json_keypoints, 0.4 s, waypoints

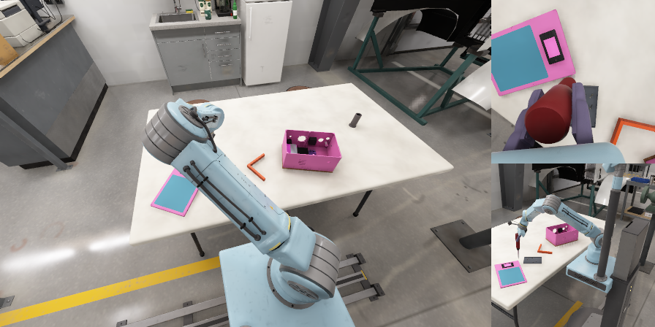R 638 213 987, 32 32 -89, 79 -61 6, 34. Base. Camera 14 166 1567, 61 -16 -78, -25 -97 0
{"arm": {"points": [600.2, 174.5, 1094.1, 616.9, 229.4, 985.3, 659.4, 196.2, 988.5]}, "base": [0.0, 0.0, 0.000]}

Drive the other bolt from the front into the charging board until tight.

{"arm": {"points": [599.4, 174.2, 1126.1, 629.3, 218.8, 1018.3, 645.3, 206.3, 1019.5]}}
